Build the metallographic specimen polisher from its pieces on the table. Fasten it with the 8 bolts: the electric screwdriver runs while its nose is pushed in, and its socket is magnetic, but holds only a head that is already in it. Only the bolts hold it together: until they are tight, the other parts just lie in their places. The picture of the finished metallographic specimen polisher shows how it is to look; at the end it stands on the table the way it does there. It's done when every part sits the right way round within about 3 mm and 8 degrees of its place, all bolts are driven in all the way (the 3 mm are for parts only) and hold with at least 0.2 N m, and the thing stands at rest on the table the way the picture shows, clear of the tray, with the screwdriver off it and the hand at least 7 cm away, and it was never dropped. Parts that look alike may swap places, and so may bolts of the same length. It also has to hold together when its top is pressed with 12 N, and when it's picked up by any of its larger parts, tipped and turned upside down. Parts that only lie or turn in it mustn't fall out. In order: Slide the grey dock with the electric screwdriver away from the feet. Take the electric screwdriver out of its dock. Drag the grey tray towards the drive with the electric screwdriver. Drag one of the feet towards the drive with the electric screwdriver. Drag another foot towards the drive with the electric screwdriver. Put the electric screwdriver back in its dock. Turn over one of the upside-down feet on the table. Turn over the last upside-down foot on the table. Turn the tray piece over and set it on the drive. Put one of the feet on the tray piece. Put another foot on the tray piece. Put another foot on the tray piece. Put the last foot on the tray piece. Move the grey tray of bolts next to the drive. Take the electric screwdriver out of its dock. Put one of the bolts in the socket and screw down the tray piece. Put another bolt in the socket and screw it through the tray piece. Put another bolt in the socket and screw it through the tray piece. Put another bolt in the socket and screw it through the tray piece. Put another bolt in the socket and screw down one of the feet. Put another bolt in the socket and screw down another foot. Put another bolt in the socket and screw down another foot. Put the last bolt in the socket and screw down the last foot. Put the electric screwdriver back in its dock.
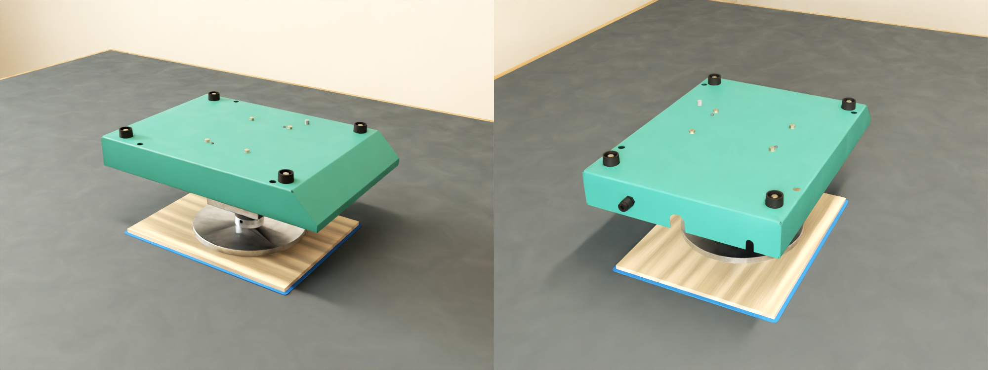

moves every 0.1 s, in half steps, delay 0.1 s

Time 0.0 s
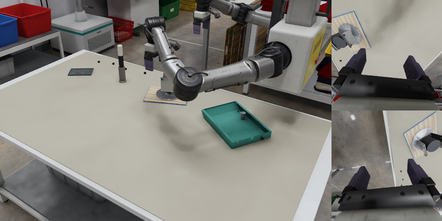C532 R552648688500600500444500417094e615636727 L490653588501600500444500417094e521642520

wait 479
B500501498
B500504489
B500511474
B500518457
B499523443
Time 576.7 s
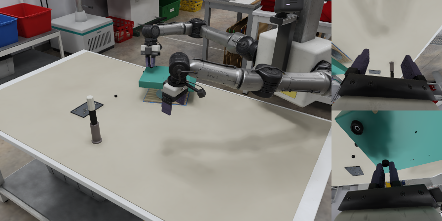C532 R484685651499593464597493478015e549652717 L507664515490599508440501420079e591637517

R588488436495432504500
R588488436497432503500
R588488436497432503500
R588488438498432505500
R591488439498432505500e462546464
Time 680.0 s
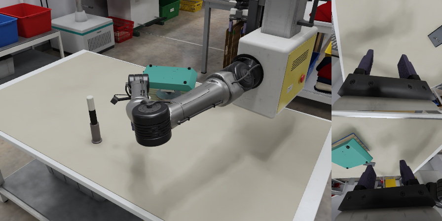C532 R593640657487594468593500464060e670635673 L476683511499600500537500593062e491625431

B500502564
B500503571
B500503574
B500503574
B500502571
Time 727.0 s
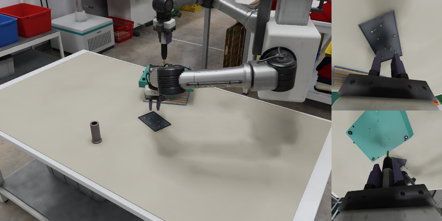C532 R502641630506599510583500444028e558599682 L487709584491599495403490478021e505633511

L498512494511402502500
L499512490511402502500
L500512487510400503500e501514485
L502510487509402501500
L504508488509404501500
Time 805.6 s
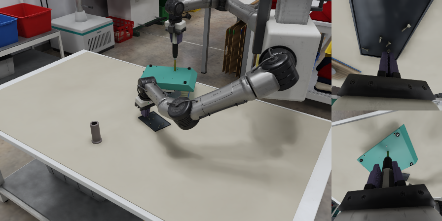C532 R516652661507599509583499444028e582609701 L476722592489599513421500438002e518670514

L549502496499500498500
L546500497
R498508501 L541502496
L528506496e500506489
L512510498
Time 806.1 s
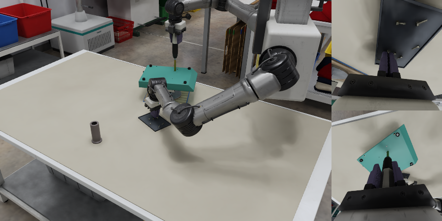C532 R516653661507599509583499444028e581609701 L488723591490599513421500438002e520674508

hold
L500502500500500500514
L500500500500500500510
hold
hold
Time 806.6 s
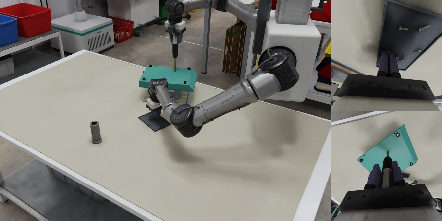C532 R516653661507599509583499444028e581609701 L488724591490599512421500438002e520675508

L500500500
hold
hold
hold
R500508500
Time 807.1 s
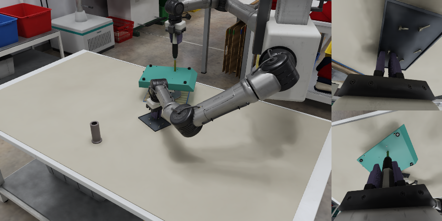C532 R516653661507599509583499444028e581609701 L488724591490599513421500438012e520675508

hold
hold
L499500498497500497500
L499500498492500494500
R499508498 L499500498489500493500
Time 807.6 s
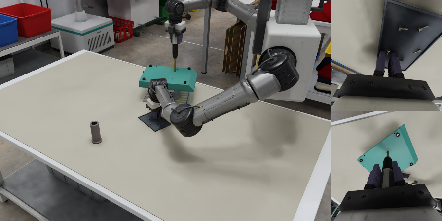C532 R516653661507599509583499444028e581609701 L488724591492599511421500438012e520674508

L500502500489500491500
hold
hold
hold
L499500498500500500497
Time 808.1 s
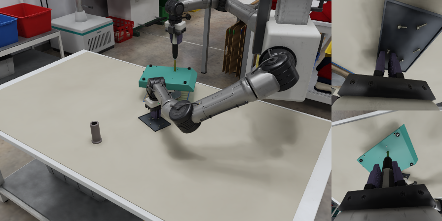C532 R516653660507599509583499444028e581609701 L488724591496600505421500438012e519673512

hold
hold
hold
L500500500500500500497
hold
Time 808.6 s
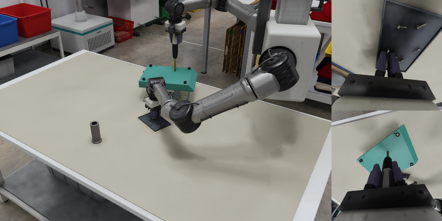C532 R516653660507599509583499444028e581609701 L488724591496600505421500438004e519673512

hold
L501500497
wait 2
R500508500
R500510500
hold
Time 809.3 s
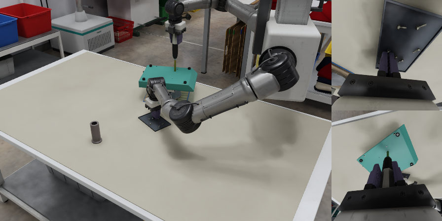C532 R516653660507599509583499444028e581609701 L488724591496600505421500438002e519673512

hold
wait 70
L500490500
L498474501
L498458501499504503500
L500452500496512508500
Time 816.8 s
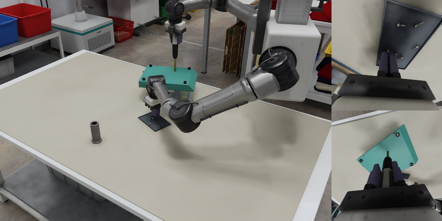C532 R517653661507599509583499444028e581609701 L488721591496600505421500439002e519672512

L502462499494524515500
L502478499492536520500
L503486497491550529500
L504486499487562536500
R500504500 L506486498483570542500e481466483
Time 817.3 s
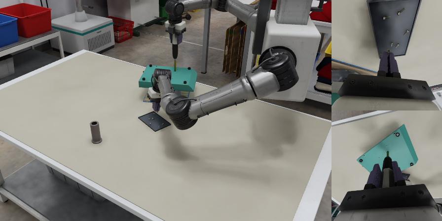C532 R516653661507599509583499444028e581609701 L488713591478598503408480467002e516667510

R498496501 L505486496478574546500
R497490499 L504488492472576548500
R499484498 L506488492468576549500
R499466498 L503490490466574550500
R497448497 L499490492465570552500
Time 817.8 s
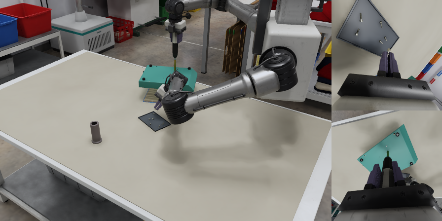C532 R517651660507599509583500444028e581609701 L490710589442581509427444538002e511658505

R488454472e478472484 L499492490461568554500e485456493
R478472436502500499500 L497492486458564557500
R465490411 L492492482457560559500
R458500403 L490492482456556562500
R460504404501500502500e427486443 L488490485454552563500
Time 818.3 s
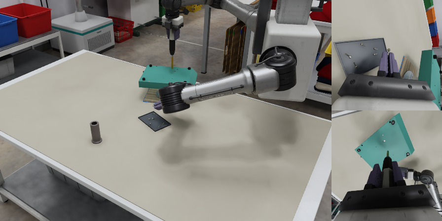C532 R511643646507599510583500444028e573603695 L489707586418550527496448585002e508647503

R463506405 L488490489457546564500e498490494
R464508402 L489490491463538557500e504518475
R463510399500502500500 L490494489468528549500e507532466
R463512401 L490494491477520538500e508528468
R465510404 L492494496486512526500e507524472
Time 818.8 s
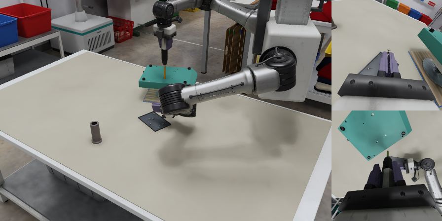C532 R501646620506599511582501443028e554601678 L486705583413519545544492589002e507646500

R464510409 L494498500492506513500
R465510411 L498500501
R462508409498498501500e455502418 L500500500500502500500
R460508410 L500500500
R465512423
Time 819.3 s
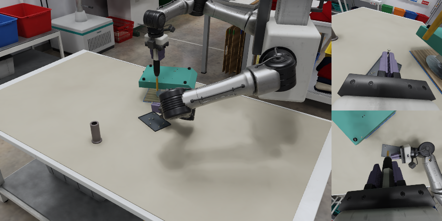C532 R492649596507599510583500444028e540602657 L485705582414514548549500587002e508649497

R473520442498500501500
R484526467
R494528489
R498520501
hold
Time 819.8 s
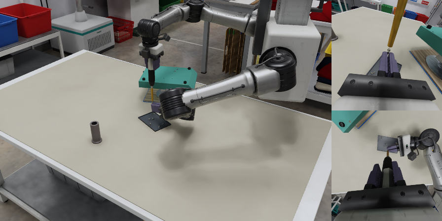C532 R487655585506599510583500444028e534606645 L485705582414514549549500587002e508649496

hold
hold
R500498500
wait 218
R498500501
R496502501
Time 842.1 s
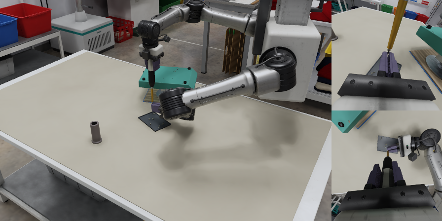C532 R487655585506599510583500444028e534607645 L485705582414514549549500587002e508649496

R497506503
R499506503
R503504501e501496502
R502504499
R500504500
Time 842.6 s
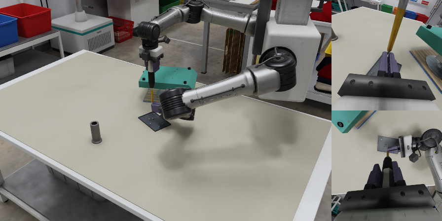C532 R487657585506599509583500444028e534607645 L485705582414514549549500587003e508649497

R500506500
R500504500 L498498501501500502500
R500504500 L498498501502500506500
R500506500 L498498501505500507500
R502508499 L498496501505500509500
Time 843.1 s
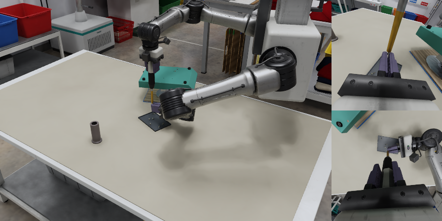C532 R487658585506599509583500444028e534608645 L485705582414512549549500587003e508650497

R502508499 L496494501505500509500e505514496
R500508500 L496494501505502507500
R501510502 L498496501504502505500e505516490
L500496500501500504500
hold
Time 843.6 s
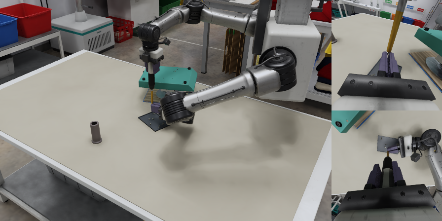C532 R487659585506599509583500444028e534608646 L484705582413506550550500587003e510653496

R501504497
hold
R502506499
L498496501
hold
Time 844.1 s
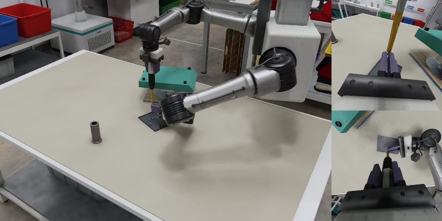C532 R487659585506599509583501444028e534608645 L485705582413506549550500587003e510654495

R503504501
R502502499
R502500499
R500498500
R501498502
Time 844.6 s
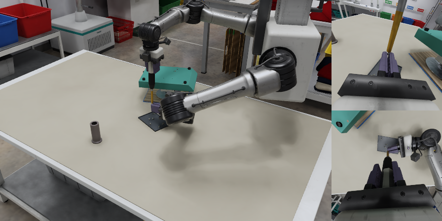C532 R487658585505599509583501444028e534608646 L484705583413506549550500587003e510654495

hold
hold
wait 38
R500500500
R500496500
R500490500
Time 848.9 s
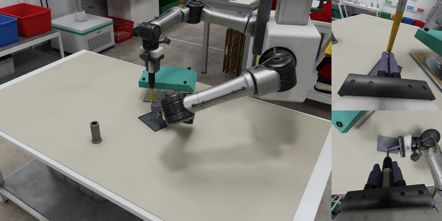C532 R487658585505599509583501444028e534608646 L484705583413506550550500587003e510654495

R500484500
R502478499
R503476497
R503478497
hold
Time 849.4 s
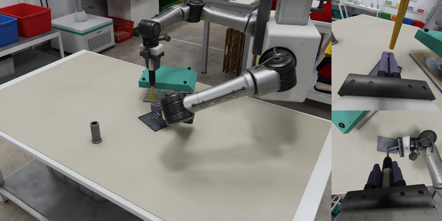C532 R488654585506599510583500444028e534606645 L484704583413505549549500587003e510653495

R499494498
hold
hold
hold
hold
hold
L500500500
hold
hold
hold
R500498500
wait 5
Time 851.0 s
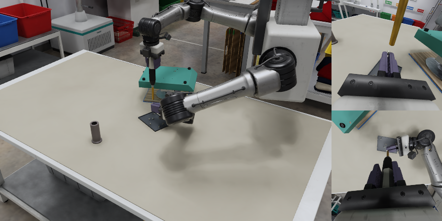C532 R488653585506599510583500444028e534605645 L484704583413505549550500587002e510654495

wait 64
R500500500
R496506501e500498500
R492514503
R492518503
R496520501
R498514501
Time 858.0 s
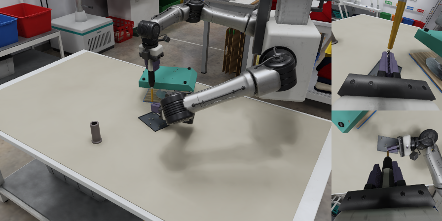C532 R487656585506599509583500444028e534606645 L484704583413505549550500587002e510653495

R498508501
R498504501
R501506502
R501508502
R501510502
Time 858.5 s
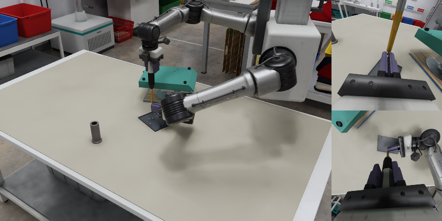C532 R487658585506599509583500444028e534608645 L484705582413506549550500587002e510654495

R501510502
R501510502
R499508503
R499508503
R498508501
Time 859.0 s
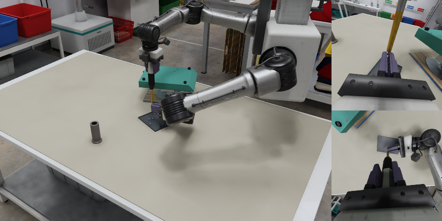C532 R487659586506599509583500444028e534609646 L485705583413506549550500587002e510654496

R499508498
R502508499
hold
R503508503
R501506504
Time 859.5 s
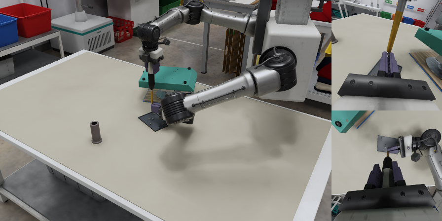C532 R487659585506599509583500444028e534609646 L484705583413506549550500587002e510654496

R501504502
R500502500
R499500498
R497500499
hold
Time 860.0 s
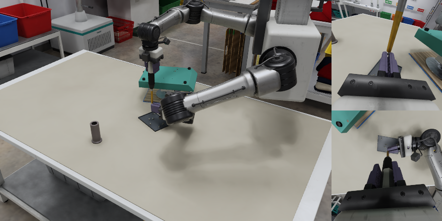C532 R487658585506599509583500444028e534608646 L484705583413506549550500587002e510653496

hold
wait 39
R501500502
R499494503
R499488503
R500484500
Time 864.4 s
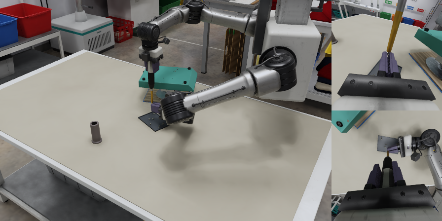C532 R487658586506599509583500444028e534608646 L484704583413506549550500587003e510653496

R503478497
R504476494
R504482494e501484497
R501492497
hold
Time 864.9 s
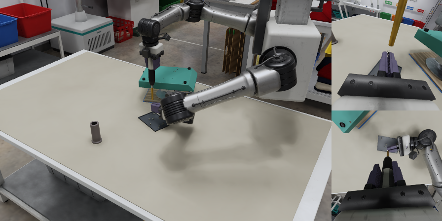C532 R487653585506599510583500444028e534605645 L484704582413505549549500587002e510653495

hold
hold
L498500501
hold
hold
hold
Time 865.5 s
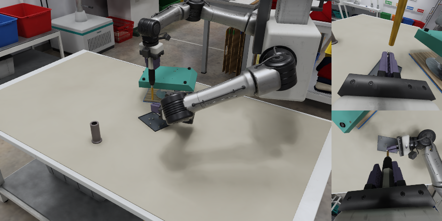C532 R487653585506599510583500444028e534605645 L484705583413505549550500587002e510653496

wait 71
R496506501
R494514502
R494518502
R498516501
R498512501
R499506503
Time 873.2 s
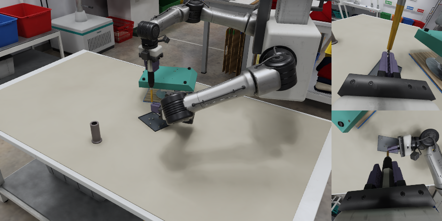C532 R486657585506599509583500444028e534607645 L484705583413505549550500587002e510653496

R499504503
R501504502
R500506500 L500498500
R500508500
R500510500
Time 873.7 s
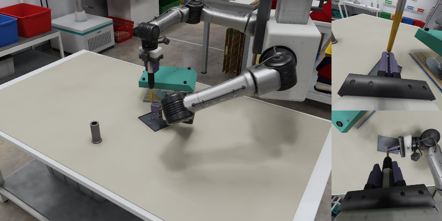C532 R486658586506599509583500444028e534608645 L484705583413506549550500587002e510653496

R501510502
L500496500
hold
R500506500
R499506498
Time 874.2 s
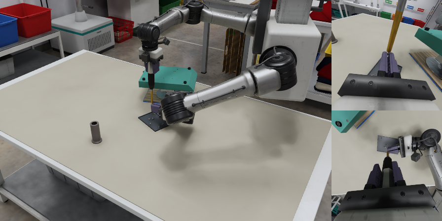C532 R487659586506599509583500444028e534608646 L484705583413506549550500587002e510653496

R501506497
R502506499
R501508504
hold
R501504502
